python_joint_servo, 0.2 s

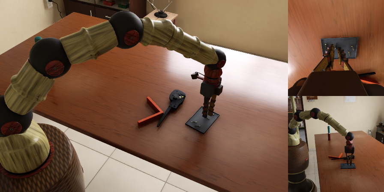R joints 8 44 25 55 -2 55 64, 778 -110 41, 1 -3 -100, -95 -32 0, 13. Torso joints 148. Base. Camera 56 -720 901, 41 64 -65, 84 -54 0
arm.servo_j([0.138, 0.767, 0.441, 0.958, -0.034, 0.954, 1.119])
arm.gripper.move(0.013)
torso.move(0.148)
base.move(0.000, 0.000, 0.000)

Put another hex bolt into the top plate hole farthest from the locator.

arm.servo_j([0.130, 0.772, 0.451, 0.964, -0.033, 0.933, 1.128])
arm.gripper.move(0.012)
